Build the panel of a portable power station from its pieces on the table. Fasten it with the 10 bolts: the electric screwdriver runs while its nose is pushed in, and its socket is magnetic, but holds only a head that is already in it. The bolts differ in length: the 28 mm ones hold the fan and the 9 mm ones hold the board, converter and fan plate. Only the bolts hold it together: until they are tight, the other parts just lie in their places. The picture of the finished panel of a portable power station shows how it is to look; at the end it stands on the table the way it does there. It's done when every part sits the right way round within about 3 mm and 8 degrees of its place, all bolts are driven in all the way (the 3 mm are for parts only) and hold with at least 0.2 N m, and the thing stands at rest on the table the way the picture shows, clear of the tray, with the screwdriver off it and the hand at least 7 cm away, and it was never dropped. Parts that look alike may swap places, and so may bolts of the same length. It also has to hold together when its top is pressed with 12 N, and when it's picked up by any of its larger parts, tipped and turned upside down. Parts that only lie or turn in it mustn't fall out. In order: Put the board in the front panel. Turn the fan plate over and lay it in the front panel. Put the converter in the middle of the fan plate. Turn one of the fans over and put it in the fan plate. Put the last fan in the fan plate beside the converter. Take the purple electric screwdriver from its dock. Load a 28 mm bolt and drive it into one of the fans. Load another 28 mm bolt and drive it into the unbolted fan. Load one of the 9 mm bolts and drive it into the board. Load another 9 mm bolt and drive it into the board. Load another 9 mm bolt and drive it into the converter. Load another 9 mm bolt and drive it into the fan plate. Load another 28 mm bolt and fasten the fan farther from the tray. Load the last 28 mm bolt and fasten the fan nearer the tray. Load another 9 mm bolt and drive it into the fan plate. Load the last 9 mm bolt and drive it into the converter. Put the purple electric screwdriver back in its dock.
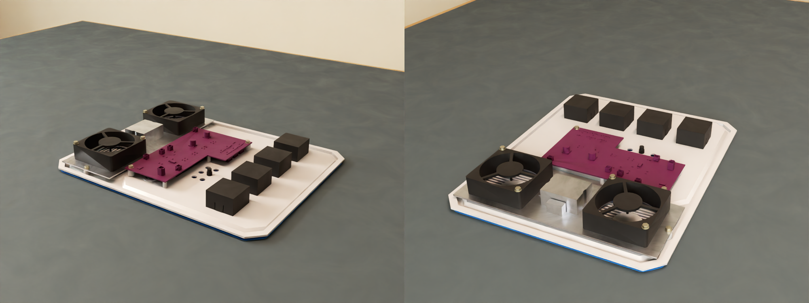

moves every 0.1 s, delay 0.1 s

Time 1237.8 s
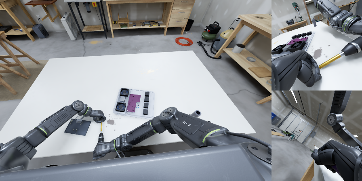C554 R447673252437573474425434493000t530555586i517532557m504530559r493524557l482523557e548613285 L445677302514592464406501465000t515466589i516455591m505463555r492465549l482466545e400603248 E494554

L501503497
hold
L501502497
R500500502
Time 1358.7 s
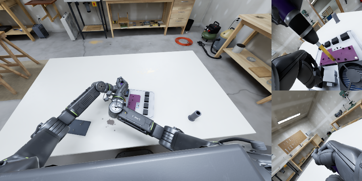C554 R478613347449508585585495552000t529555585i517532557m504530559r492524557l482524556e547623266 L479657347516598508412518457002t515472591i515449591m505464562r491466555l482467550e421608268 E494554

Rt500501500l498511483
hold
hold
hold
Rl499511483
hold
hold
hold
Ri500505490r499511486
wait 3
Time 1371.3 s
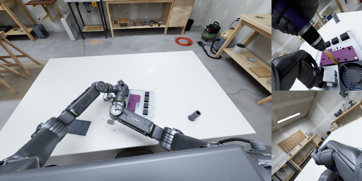C554 R478620347449509585585495552000t530555585i517532556m505530559r492524557l483524556e546624265 L479657347516598508412518457002t515472591i515449591m505464562r491466555l482467550e421608269 E494554

Rm499508485r499510486
hold
hold
R502502499500500500500t499501500i499506491
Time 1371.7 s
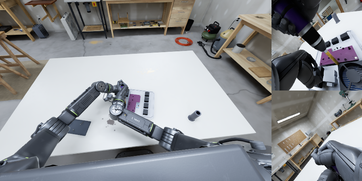C554 R478620347449509585585495552000t529555585i517532556m504530559r493524557l483524556e546624265 L479657347516598508412518457002t515472591i515449591m505464562r491466555l482467550e421608269 E494554

hold
hold
R501502498
hold
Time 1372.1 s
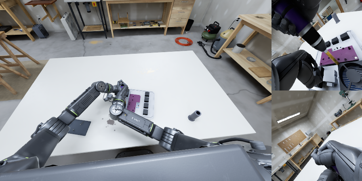C554 R478620347449509585585495552000t530555585i517532556m504530559r493524557l483524556e546624265 L479657347516598508412518457002t515472591i515449591m505464562r491466555l482467550e421608269 E494554

hold
hold
R502503499
hold
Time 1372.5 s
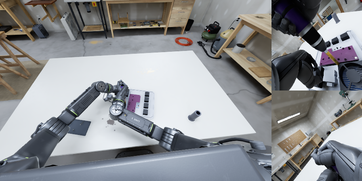C554 R478620347449509585585495552000t530555585i517532556m504530559r493524557l483524556e546624265 L479657347516598508412518457002t515472591i515449591m505464562r491466555l482467550e421608269 E494554

hold
R501502499
hold
R501502499
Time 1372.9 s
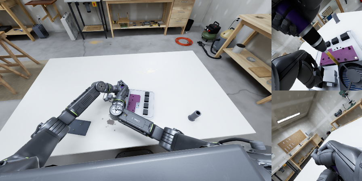C554 R478621347449509585585495552000t530555585i517532556m504530559r493524557l483524556e546624265 L479657347516598508412518457002t515472591i515449591m505464562r491466555l482467550e421608269 E494554

hold
hold
hold
R502503498
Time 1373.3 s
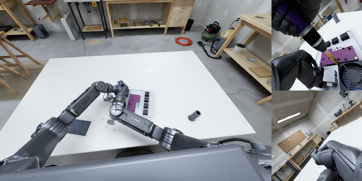C554 R478621347449509585585495552000t530555585i517532556m504530559r493524557l483524556e546624265 L479657347516598508412518457002t515472591i515449591m505464562r491466555l482467550e421608269 E494554

Rt499502499
Rm500507484
R501502499
R501502499
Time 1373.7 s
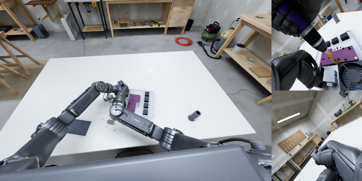C554 R478621347449509585585495552000t530555585i517532556m505530559r493524557l483524556e546624265 L479657347516598508412518457002t515472591i515449591m505464562r491466555l482467550e421608269 E494554

hold
hold
hold
R501503499
